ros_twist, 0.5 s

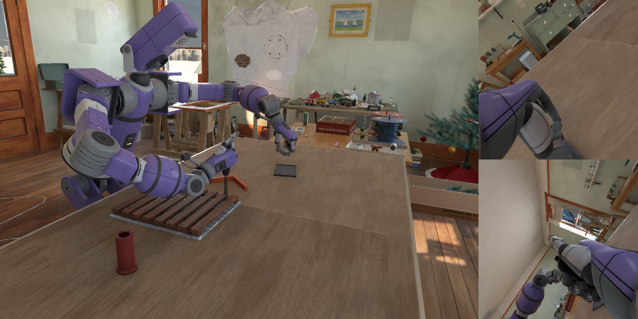R 457 19 962, -39 85 34, 92 36 15, 0, tips 67 95 80, 21 35 77, 5 29 63, -11 27 58. L 584 290 859, -5 1 -100, -98 17 5, 0, tips 17 -40 106, 19 -52 108, 7 -45 63, -10 -43 56. Base. Camera 970 -969 1237, -40 87 -29, 90 43 2

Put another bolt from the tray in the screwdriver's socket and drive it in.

right_twist: {linear: {x: 0.000, y: 0.000, z: -0.001}, angular: {x: 0.00, y: 0.00, z: 0.00}}
right_gripper: {position: 0.000}
right_thumb: {thumb_x: 0.000, thumb_y: 0.000, thumb_z: 0.000}
right_index: {index_x: 0.000, index_y: 0.000, index_z: 0.000}
right_middle: {middle_x: 0.000, middle_y: 0.000, middle_z: 0.000}
right_ring: {ring_x: 0.000, ring_y: 0.000, ring_z: 0.000}
left_twist: {linear: {x: -0.008, y: -0.025, z: 0.017}, angular: {x: 0.11, y: -0.13, z: -0.69}}
left_gripper: {position: 0.000}
left_thumb: {thumb_x: 0.000, thumb_y: 0.000, thumb_z: 0.000}
left_index: {index_x: 0.000, index_y: 0.000, index_z: 0.000}
left_middle: {middle_x: 0.000, middle_y: 0.000, middle_z: 0.000}
left_ring: {ring_x: 0.000, ring_y: 0.000, ring_z: 0.000}
cmd_vel: {linear: {x: 0.000, y: 0.000}, angular: {z: 0.000}}
